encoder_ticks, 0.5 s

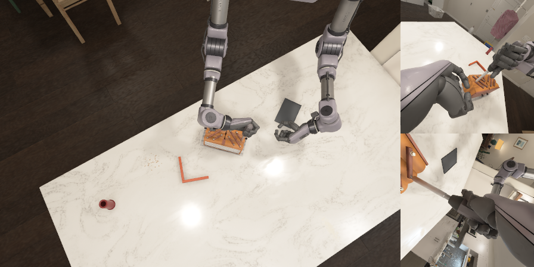R joints 20 -1 57 -105 84 -7, 532 3 261, 63 73 -27, -77 63 -9, 0, tips 65 96 78, 20 33 76, 5 29 63, -10 28 59, -27 39 71. L joints 5 6 92 61 -78 10, 443 101 203, -36 -81 -47, -93 27 25, 1, tips 16 -35 108, 22 -58 109, 5 -44 74, -11 -40 66, -27 -38 59. Torso joints 630. Base. Camera 864 -172 1358, -28 -5 -96, -16 99 0
2272,2041,2697,854,3005,1972,0,65,96,78,20,33,76,5,29,63,-10,28,59,-27,39,71,2103,2112,3091,2745,1160,2162,1,16,-35,108,22,-58,109,5,-44,74,-11,-40,66,-27,-38,59,630,0,0,2048

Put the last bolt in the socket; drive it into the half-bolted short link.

2272,2042,2697,854,3005,1972,0,65,95,80,20,33,71,5,31,59,-10,29,56,-27,40,69,2103,2112,3092,2745,1160,2162,1,16,-36,108,22,-58,109,5,-44,74,-11,-40,66,-27,-37,58,630,0,0,2048
